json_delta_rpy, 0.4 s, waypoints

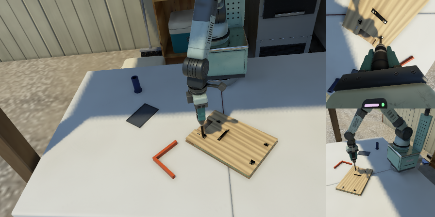R 453 -98 920, -1 1 -100, 99 17 0, 36. Camera 1205 -51 1654, -72 -19 -67, -10 98 -16

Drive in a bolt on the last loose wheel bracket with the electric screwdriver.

{"arm": {"position": {"x": 0.2, "y": -1.0, "z": -6.5}, "rotation": {"roll": -0.5, "pitch": -0.3, "yaw": 0.0}, "grip": 0.00}}
